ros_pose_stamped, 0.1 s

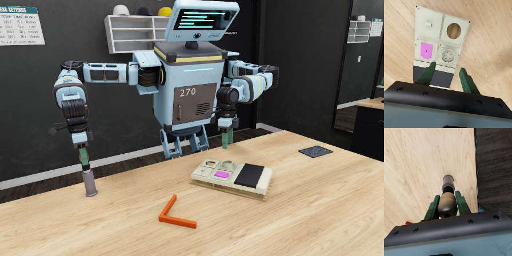R 276 -605 917, 0 0 -100, -100 0 0, 35. L 454 -43 918, 0 0 -100, -58 81 0, 57. Base. Camera 1205 -584 1294, -85 42 -31, 46 89 -5
right_pose: {position: {x: 0.2758, y: -0.6047, z: 0.9166}, orientation: {x: -0.706, y: 0.709, z: -0.001, w: 0.000}}
right_gripper: {position: 0.0350}
left_pose: {position: {x: 0.4535, y: -0.0428, z: 0.9180}, orientation: {x: -0.307, y: 0.952, z: -0.002, w: 0.001}}
left_gripper: {position: 0.0574}
base: {forward: 0.0000, left: 0.0000, turn_left: 0.000}

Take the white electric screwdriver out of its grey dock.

right_pose: {position: {x: 0.2762, y: -0.6047, z: 0.9166}, orientation: {x: -0.706, y: 0.708, z: -0.001, w: 0.001}}
right_gripper: {position: 0.0000}
left_pose: {position: {x: 0.4535, y: -0.0429, z: 0.9179}, orientation: {x: -0.307, y: 0.952, z: -0.001, w: 0.001}}
base: {forward: 0.0001, left: -0.0002, turn_left: 0.000}
